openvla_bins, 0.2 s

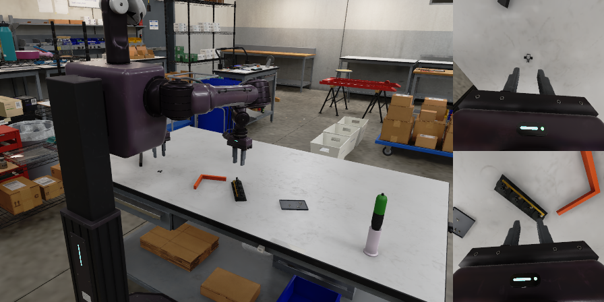R 56 49 1519, -2 94 35, -76 -24 61, 33. L -347 18 1703, -2 94 35, 84 -18 51, 36. Base. Camera 719, 2 -94 -35

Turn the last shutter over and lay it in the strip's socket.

128 139 132 128 128 128 77 128 139 132 128 128 128 83 128 128 128
